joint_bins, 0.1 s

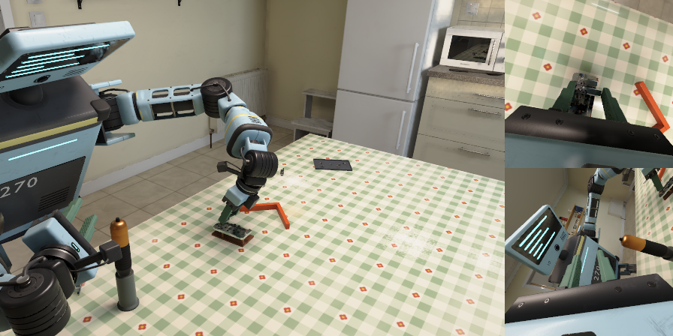R joints 111 31 -71 61 -10 102 -21, 523 -126 1055, -65 76 6, 33 35 -88, 30. L joints 136 46 -122 85 -61 92 -146, 482 331 823, -47 -3 -88, -6 100 0, 48. Torso joints 331. Base. Camera 1113 -455 1429, -52 74 -41, 81 59 3

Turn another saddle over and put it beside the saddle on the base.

128 128 128 128 128 128 128 69 128 128 128 129 128 127 129 97 128 128 128 128
